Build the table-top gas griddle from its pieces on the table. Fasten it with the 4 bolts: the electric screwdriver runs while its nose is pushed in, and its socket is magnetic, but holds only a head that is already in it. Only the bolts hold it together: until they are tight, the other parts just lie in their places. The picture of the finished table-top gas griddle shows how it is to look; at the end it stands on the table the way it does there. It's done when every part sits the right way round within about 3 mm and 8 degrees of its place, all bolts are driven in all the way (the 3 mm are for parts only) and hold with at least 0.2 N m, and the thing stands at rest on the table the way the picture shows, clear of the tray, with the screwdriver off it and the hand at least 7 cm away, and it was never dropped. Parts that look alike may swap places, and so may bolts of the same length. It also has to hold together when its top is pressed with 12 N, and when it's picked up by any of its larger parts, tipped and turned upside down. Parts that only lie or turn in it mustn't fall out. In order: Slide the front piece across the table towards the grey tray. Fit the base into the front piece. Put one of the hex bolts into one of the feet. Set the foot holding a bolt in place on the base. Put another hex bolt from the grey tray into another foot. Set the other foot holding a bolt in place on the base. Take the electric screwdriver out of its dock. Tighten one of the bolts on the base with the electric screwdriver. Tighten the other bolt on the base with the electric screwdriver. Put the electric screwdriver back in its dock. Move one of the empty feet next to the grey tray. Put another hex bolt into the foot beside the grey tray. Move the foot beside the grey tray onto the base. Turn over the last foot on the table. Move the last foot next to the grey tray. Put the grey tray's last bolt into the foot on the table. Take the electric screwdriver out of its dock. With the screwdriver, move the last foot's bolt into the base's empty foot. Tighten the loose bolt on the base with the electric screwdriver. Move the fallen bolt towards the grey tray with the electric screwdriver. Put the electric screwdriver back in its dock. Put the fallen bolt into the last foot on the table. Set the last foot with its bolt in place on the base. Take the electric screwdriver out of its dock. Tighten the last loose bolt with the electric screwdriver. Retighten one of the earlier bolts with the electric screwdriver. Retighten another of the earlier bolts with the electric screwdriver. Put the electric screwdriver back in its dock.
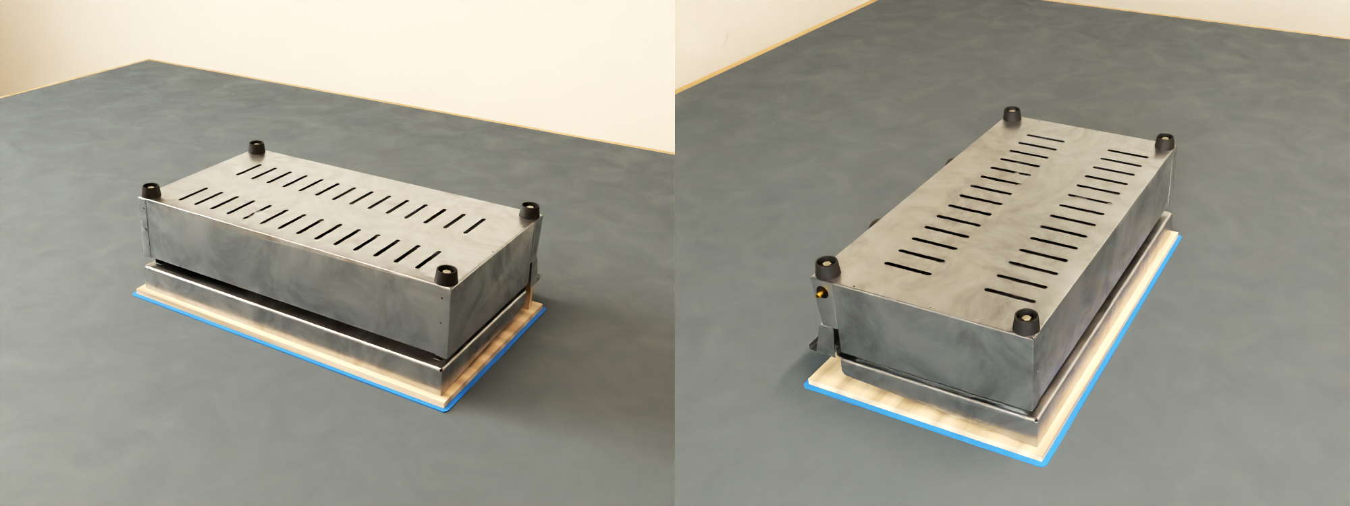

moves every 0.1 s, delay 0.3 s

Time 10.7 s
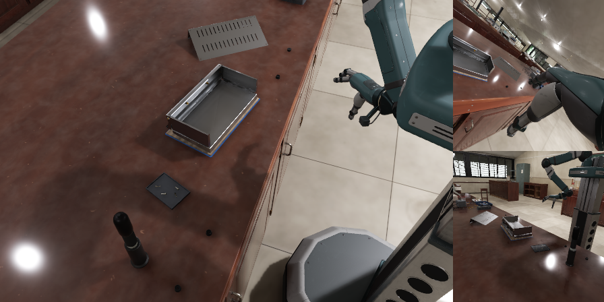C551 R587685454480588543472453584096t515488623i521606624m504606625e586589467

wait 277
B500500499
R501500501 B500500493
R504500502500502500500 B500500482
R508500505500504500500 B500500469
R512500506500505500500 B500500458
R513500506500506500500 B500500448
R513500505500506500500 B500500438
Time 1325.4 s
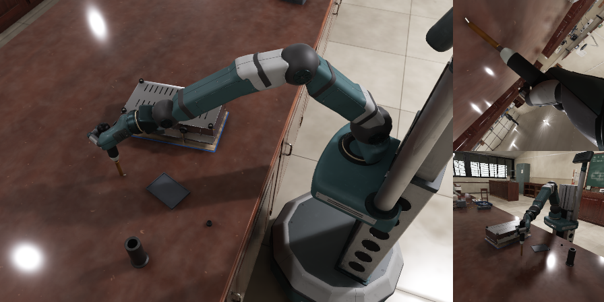C551 R405690427418521553450517415000t536565601i520536571m506535570e544638432

hold
hold
hold
hold
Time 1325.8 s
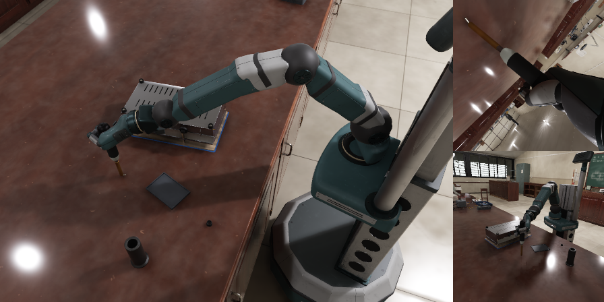C551 R405690427418521553450517415000t536565601i520536572m505535570e544638432

hold
R500497500
R500494500
R501485500
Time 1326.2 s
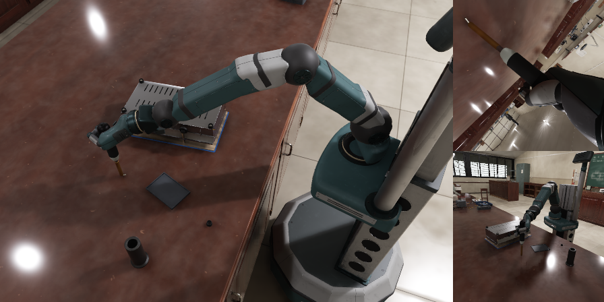C551 R405690427418521553450517415000t536565601i520536572m505535570e544638432

R502477500m501510484
R502474500
R501477500
R500484500
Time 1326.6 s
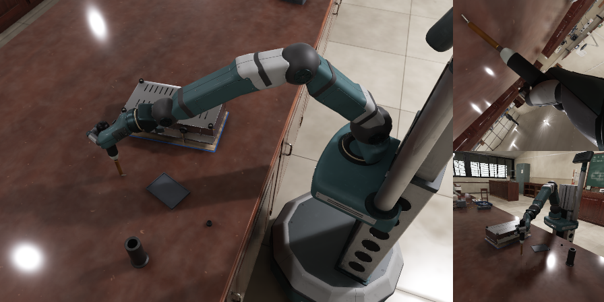C551 R406685427418520553450517415000t536565601i520536572m505535570e545637432

hold
hold
R500500499500500500500
hold
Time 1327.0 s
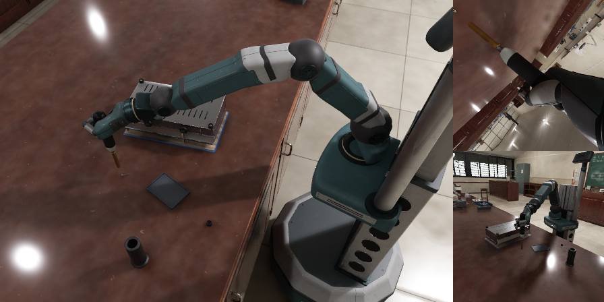C551 R406679427418521553450517415000t536565601i520536571m506535570e547635432

R501499500
R501499500
hold
hold
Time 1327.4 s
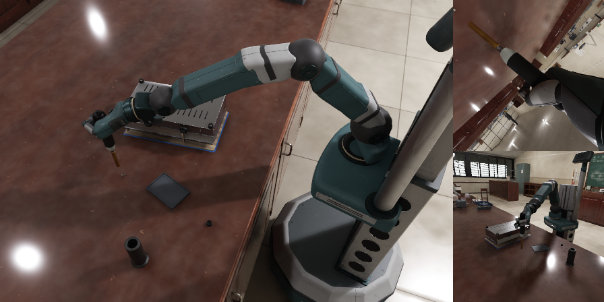C551 R406679427417520553450517415000t536565601i520536571m506535570e547635432

hold
hold
hold
hold
